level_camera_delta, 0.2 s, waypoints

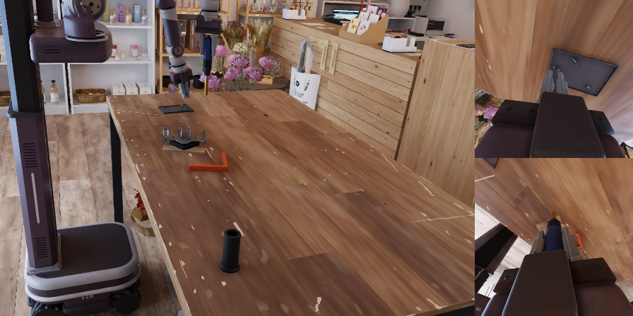R -89 328 1732, 0 100 2, 99 0 -15, 34. L -200 595 2041, 22 97 13, -86 26 -44, 8. Base. Camera 1426, 3 40 91, 100 -7 0

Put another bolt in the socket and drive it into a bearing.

R500499500500500500490 L497508497491499520501 B500500500
